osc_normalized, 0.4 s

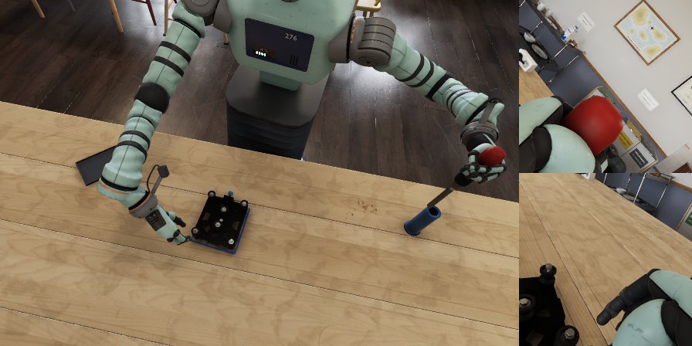R 622 -61 837, -31 30 -90, 71 71 -1, 15, tips 13 20 105, 13 58 105, 6 37 62. L 417 465 1114, 75 -66 8, -66 -74 11, 0, tips 13 -48 96, 16 -30 99, 4 -31 98. Base. Camera 846 158 1554, -53 -12 -84, -32 94 7

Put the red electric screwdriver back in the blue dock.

[0.000, 0.000, 0.000, 0.000, 0.000, 0.000, 0.64, 0.000, 0.000, 0.000, 0.000, 0.000, 0.000, 0.000, 0.000, 0.000, -0.128, 0.205, -0.145, 0.004, -0.008, 0.078, 1.00, 0.000, 0.000, 0.000, 0.000, 0.000, 0.000, 0.000, 0.000, 0.000, 0.000, 0.000, 0.000]
